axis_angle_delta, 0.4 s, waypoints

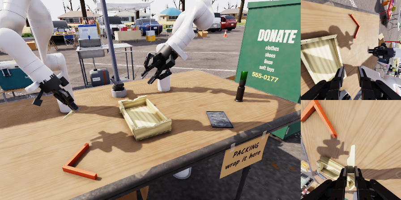R 361 -280 148, 10 47 -88, -88 -37 -29, 16. L 459 41 254, -15 -68 -71, -15 -70 70, 32. Camera 1073 -218 460, -83 35 -43, 41 91 -4

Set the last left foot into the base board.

right position: 1.9 8.4 1.7; rotation: 0.11 -0.55 0.83 25.6; gripper: 0.0
left position: -0.2 -1.0 -1.0; rotation: -0.08 -1.00 -0.04 0.4
